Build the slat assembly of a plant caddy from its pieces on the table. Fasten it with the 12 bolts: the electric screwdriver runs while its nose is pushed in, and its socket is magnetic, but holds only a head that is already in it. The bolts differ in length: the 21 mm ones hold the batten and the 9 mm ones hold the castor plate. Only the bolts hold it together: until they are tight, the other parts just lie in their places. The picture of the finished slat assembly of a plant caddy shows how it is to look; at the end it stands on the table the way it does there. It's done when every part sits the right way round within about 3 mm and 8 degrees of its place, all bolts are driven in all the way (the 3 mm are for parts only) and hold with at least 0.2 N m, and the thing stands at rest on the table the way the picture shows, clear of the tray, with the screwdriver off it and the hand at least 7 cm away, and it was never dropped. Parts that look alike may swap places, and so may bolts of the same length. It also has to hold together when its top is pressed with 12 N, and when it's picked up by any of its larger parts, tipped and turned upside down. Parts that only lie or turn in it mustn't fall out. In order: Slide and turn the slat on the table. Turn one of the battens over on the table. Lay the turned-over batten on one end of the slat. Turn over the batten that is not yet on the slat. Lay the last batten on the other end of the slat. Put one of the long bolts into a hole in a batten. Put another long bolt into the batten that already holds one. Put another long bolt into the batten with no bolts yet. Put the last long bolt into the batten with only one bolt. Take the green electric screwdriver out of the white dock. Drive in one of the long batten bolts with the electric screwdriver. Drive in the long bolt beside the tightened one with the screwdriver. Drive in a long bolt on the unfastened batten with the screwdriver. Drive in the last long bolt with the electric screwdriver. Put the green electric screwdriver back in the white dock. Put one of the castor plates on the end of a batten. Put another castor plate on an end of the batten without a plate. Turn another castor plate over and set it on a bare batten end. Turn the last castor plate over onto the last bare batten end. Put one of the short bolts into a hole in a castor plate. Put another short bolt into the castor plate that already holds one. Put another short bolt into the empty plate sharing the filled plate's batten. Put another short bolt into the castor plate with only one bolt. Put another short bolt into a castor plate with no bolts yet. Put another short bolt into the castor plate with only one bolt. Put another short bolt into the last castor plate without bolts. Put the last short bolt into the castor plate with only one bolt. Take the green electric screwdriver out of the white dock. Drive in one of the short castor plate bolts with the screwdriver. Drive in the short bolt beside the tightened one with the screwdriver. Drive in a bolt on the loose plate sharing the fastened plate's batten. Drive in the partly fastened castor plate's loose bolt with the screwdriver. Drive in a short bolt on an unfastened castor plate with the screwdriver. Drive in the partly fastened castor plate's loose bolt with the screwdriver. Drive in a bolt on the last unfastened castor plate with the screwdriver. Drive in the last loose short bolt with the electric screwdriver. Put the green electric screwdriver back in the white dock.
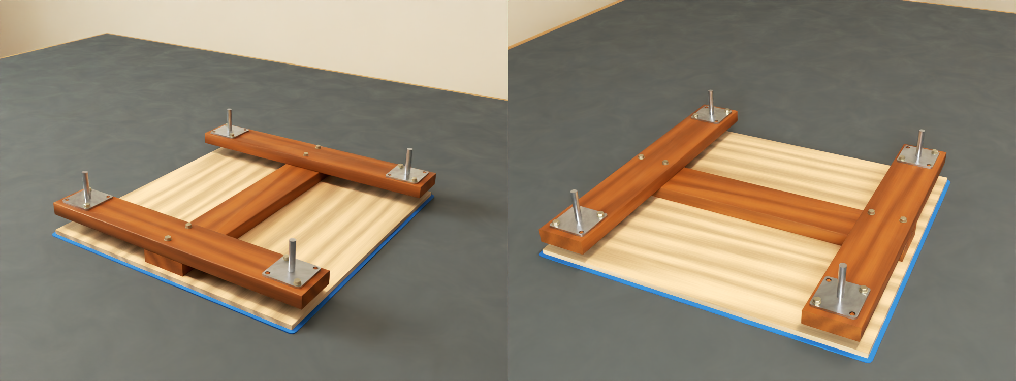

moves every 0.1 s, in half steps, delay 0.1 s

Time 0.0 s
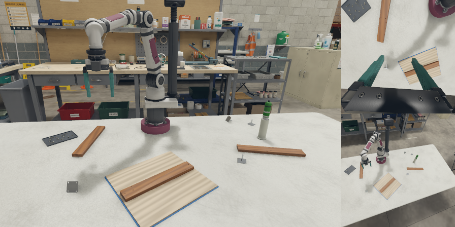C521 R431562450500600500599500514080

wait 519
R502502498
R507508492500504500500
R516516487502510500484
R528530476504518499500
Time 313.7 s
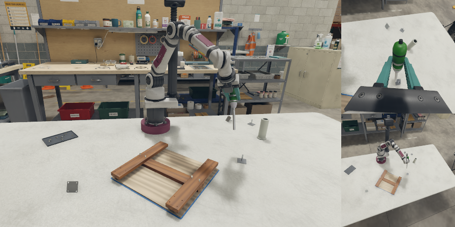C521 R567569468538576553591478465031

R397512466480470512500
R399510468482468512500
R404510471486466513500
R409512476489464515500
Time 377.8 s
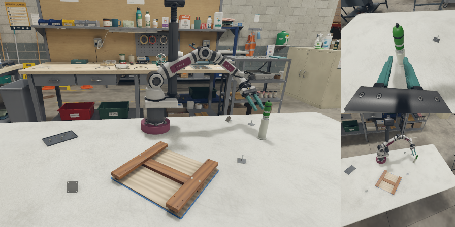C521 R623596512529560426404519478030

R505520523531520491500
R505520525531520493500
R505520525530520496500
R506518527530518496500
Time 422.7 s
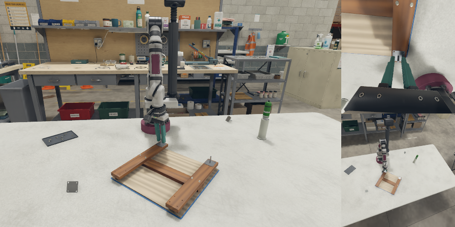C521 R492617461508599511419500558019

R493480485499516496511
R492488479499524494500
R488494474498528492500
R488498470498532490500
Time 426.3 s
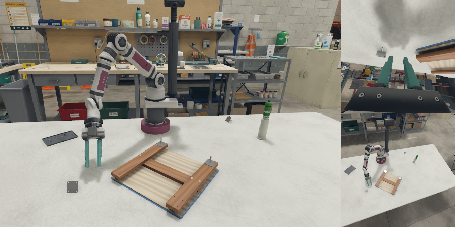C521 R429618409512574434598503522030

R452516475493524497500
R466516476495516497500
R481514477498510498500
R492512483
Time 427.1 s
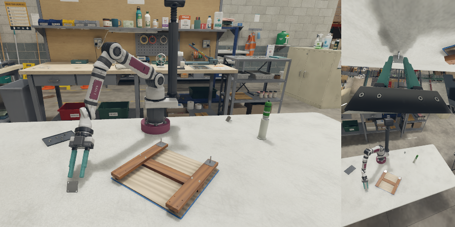C521 R418624401502570428600500502030

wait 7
R502502498
R501506494500500500488
R501510487
R501516484
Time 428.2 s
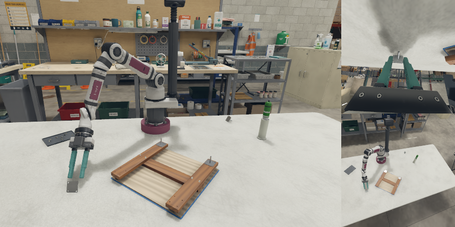C521 R418624400502570428600500502030

R500518482
R501516484
R501512485
R500508490
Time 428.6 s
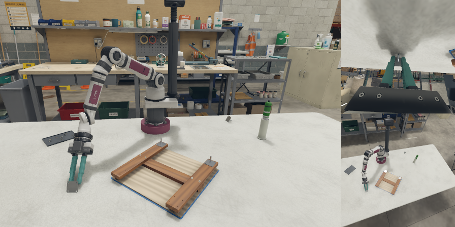C521 R418628397502570428600500502018

R499506494
R500502498
hold
R500500500500500500482
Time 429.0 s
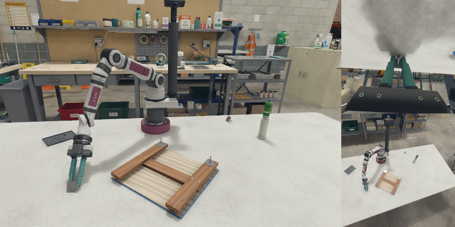C521 R418629395502570428600500502018

R500500500
hold
hold
hold
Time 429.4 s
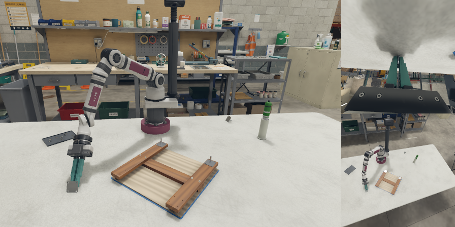C521 R418629395502570428600500502005

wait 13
R500498500
R500494500
R502490500
R502482500500500498500
R502478500499502496500
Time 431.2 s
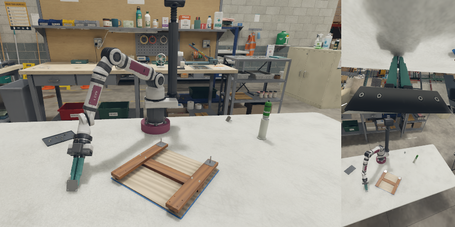C521 R418627395502570428600500502005

R504478501500506490500
R509480502498508482500
R511486506497512476500
R514490507498514472500
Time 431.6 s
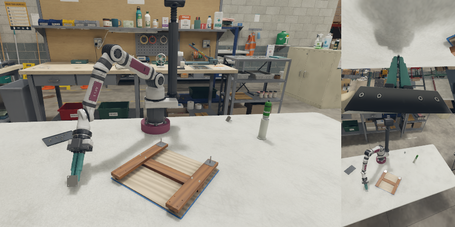C521 R420623396505568427599488496005

R516494509499514467500
R516496509499514465500
R516496509499516465500
R516494507499514467500
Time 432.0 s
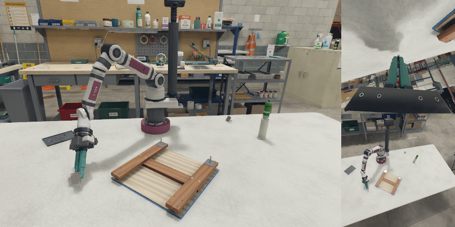C521 R423621397513566426593466486005

R514494507501514467500
R514494509503514467500
R514494509503514467500
R514496507503512467500
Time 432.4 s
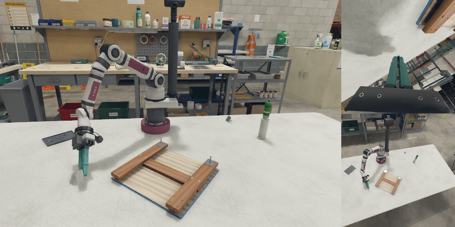C521 R426620399520563425580445476005

R514496509503512467500
R514494509505512466500
R516496507507512466500
R516496507507510466500
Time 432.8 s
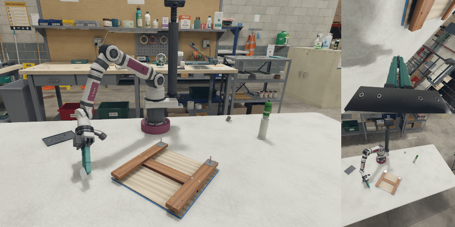C521 R429619401529559425561428466005

R514494509507510466500
R512494510507512466500
R512494510509510465500
R514494509510510467500
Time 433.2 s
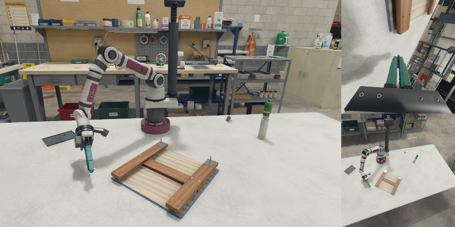C521 R432618403537555425537417458005

R514496507510510467500
R514496507511508467500
R514494509511508467500
R514494509513508467500
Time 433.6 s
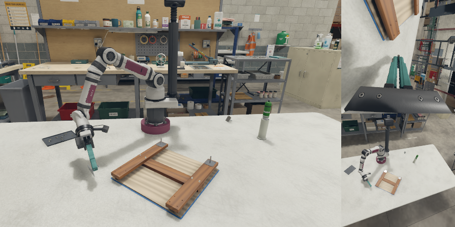C521 R436617405546550427510415448005

R512494510513508467500
R512494510514508469500
R514494509516506468500
R514494507516506468500
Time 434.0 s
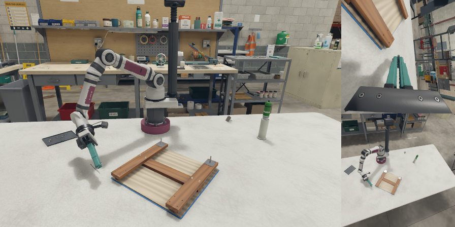C521 R438615407552547429489421440005

R514496507516506468500
R514496509518506468500
R512494510518504470500
R511494512518504470500
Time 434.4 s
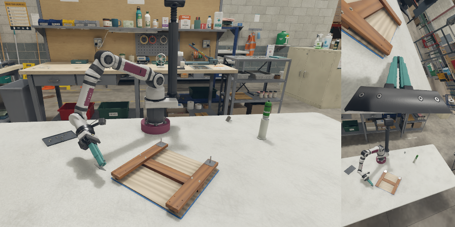C521 R441614409560542432468435431005

R511494512520504469500
R513494512521504471500
R512494510521502471500
R512494510523502471500
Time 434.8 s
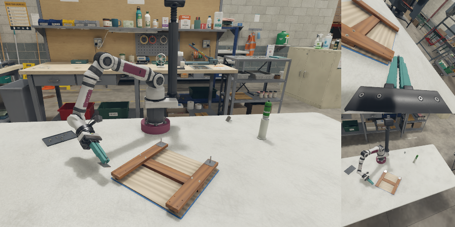C521 R444613411567538436453455424005

R512496510523502473500
R512496510523502473500
R513496512523502475500
R512498510522502477500
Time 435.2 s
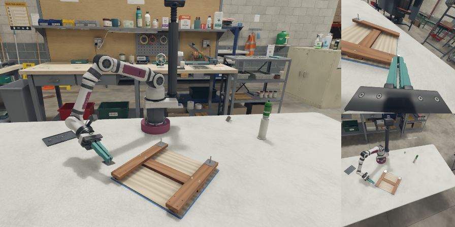C521 R446612414574533442444483419005

R511504506518500480500
R511512502515500485500
R508518500508500490500
R506518499503500495500
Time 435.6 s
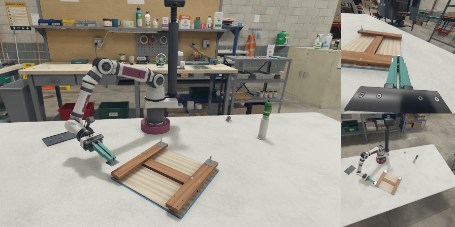C521 R449614415578530446443499418005

R506514499502502500500
R504512497
hold
hold
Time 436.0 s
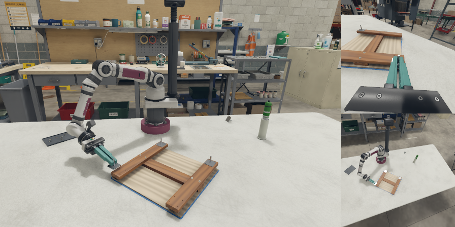C521 R450617414578531445442500418005

hold
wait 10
R504500499
R509500494
R518502488
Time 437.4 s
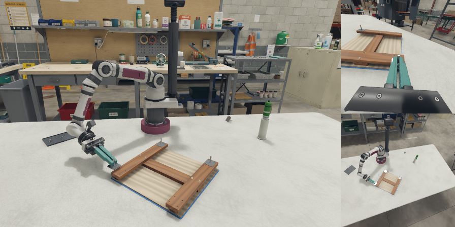C521 R450617414578531445442500418005

R527502482
R529504482
R521504483
R514504489
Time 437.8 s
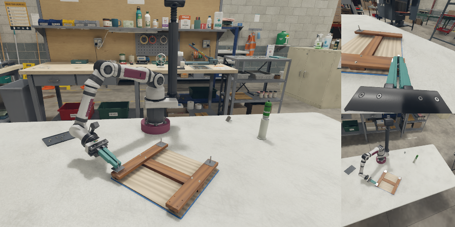C521 R455617411578531445443500418005

R507504494
R504504497
R500506500
R500506500
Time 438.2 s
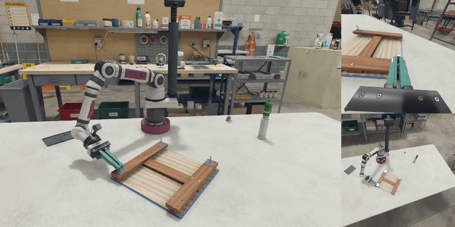C521 R457618409578531445442500418005

R500506500
hold
hold
R500504500
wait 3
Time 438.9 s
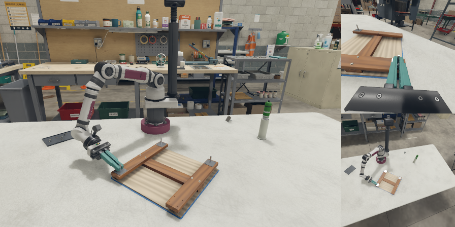C521 R457619409578530445442500418005

hold
R500502498500500500514
hold
hold
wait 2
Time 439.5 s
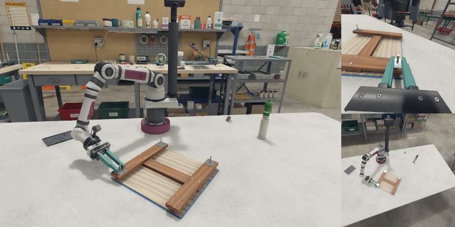C521 R457619409578530445443500418019

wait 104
R498498502
R498496502
R495492505
R491488506
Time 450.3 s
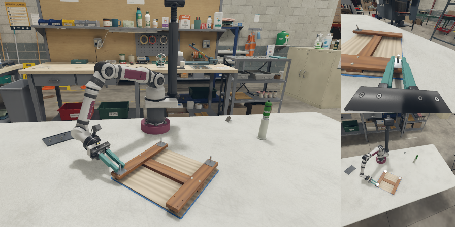C521 R456619409578530445442500418019

R489478506
R491468508
R502460508502498500500
R518454507506494499533
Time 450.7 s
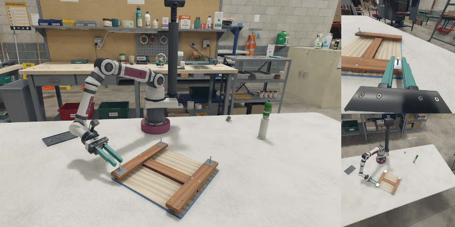C521 R455613411578531445442500418019

R540456506511488496500
R561460508515484495500
R581464516522478496500
R593468524525476495500
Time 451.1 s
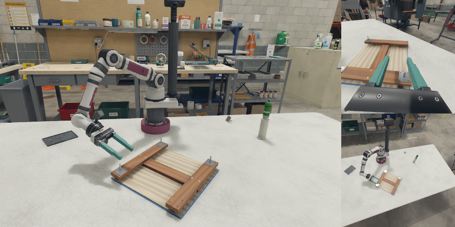C521 R465604413583534455450509414051

R596470531526474497500
R593472534526474499500
R589474537527474503500
R588474541527472504500
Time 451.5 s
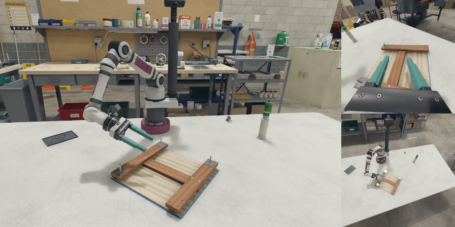C521 R485598419589540478466527410052

R587474547528472506500
R584476552526474509500
R581478555525474511500
R579480555525474511500
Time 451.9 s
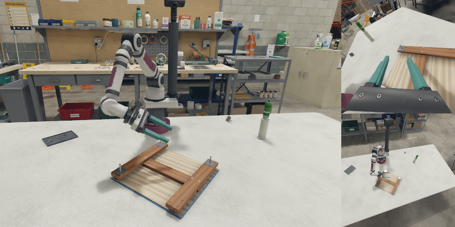C521 R504592429588548504481543412052

R575482556523474514500
R571484559520474518500
R566484562519474521500
R562484561517474521500
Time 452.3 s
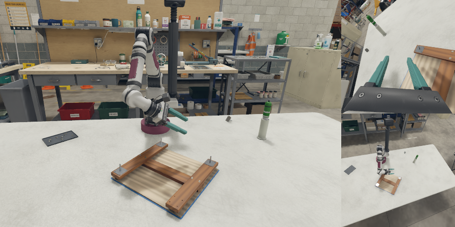C521 R520588442578556528490555417052

R560486561515474521500
R558490561511474524500
R555492560509476525500
R553494558507476525500
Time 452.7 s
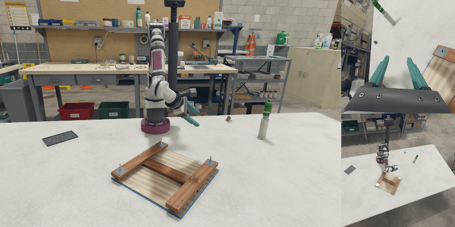C521 R533586456560565547495562422052

R553498560505476525500
R554500564502476528500
R554500564500476529500
R554502562497476527500
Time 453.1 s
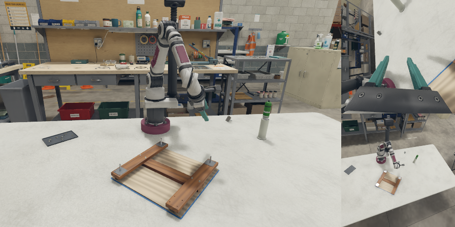C521 R545586469535574558495563422052

R553504560493476526500
R552506563491476524500
R554508564489478525500
R557512568486480523500
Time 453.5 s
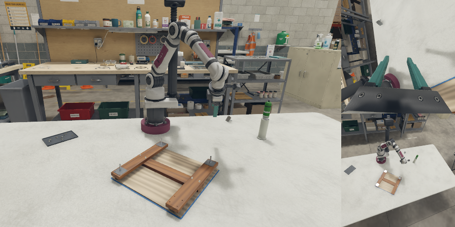C521 R556587483509582557498558418052

R558516572484480522500
R556520574481480518500
R556520574479482515500
R555520576478484513500
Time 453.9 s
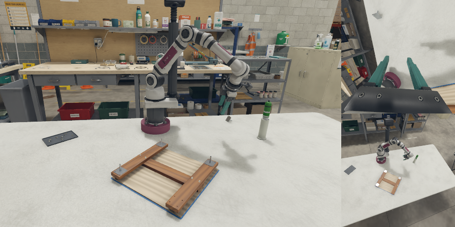C521 R568590498486588545502546411052

R553522579478484511500
R553522579477486507500
R551522579478486503500
R550522582480488500500
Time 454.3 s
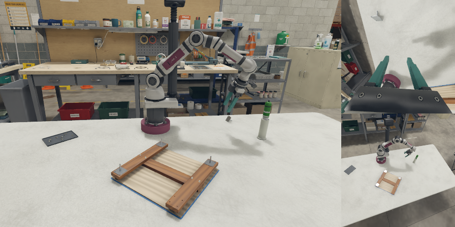C521 R579595515474593527510530405052

R547524586479490498500
R543524589479490496500
R542524591480490494500
R538526592482492492500
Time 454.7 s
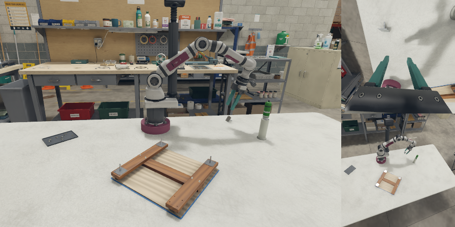C521 R589599534473596508518514403052

R530530586486494491500
R521536573490494490500
R513544554492496491500
R509550535497498495500
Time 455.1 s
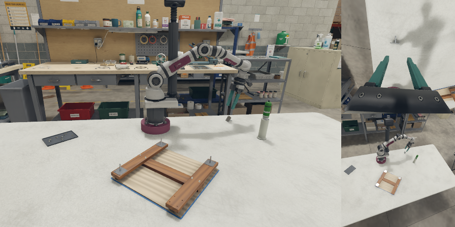C521 R594606551478597496523502403052

R506550519
R502546508
R500534500500500498500
R502522498
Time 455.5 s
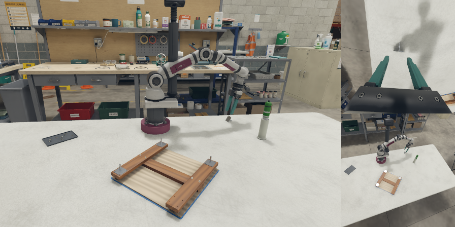C521 R595616554479598495524500403052

R502512500
R500504500
hold
R500500500
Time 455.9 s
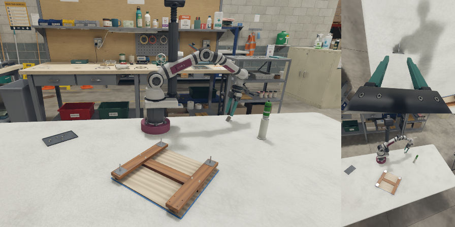C521 R595618554480598495524500403052

hold
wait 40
R500504500
R500510500
R500516500
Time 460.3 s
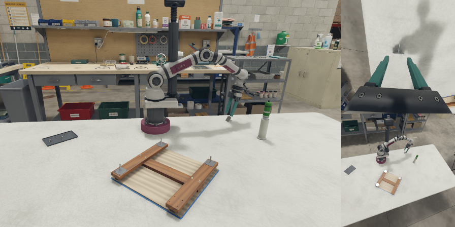C521 R595619554480598495524500403052

R500522500
R498526500
R498526500
R500522498
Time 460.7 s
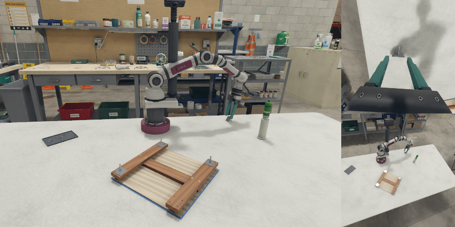C521 R595624554480598495524500403052

R500520498
R500518500
R502512500
R502506500
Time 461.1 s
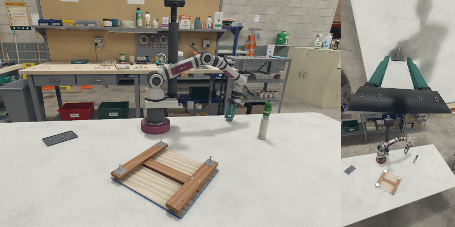C521 R595628554480598495524500403052

hold
hold
R500500500500500500460
R500500500500500500460
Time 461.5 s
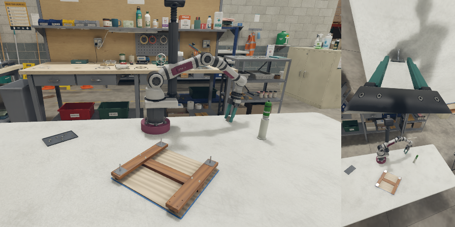C521 R595629554480598495524500403052

R500500500500500500460
R500500500500500500463
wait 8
R500498500
R500496500
R498492498
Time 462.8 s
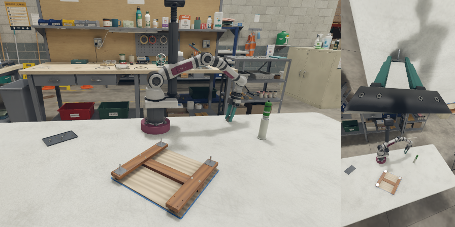C521 R595629554480598495524500403037

R490488490500496500500
R477488478498490500500
R460492465498486502500
R445494454498480502500
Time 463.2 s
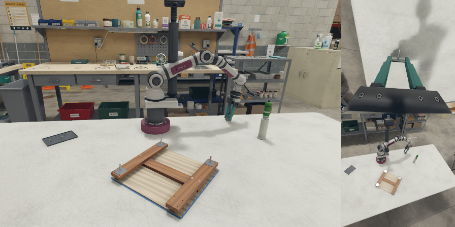C521 R593627551481598494527500404037

R432496447498476502500
R421500445498474502500
R422500451498474502500
R430502459500476502500
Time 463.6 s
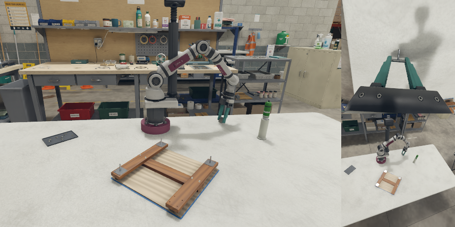C521 R579626541482598491543499410037

R445506471500482502500
R464510483500488502500
R482510492
R493510497
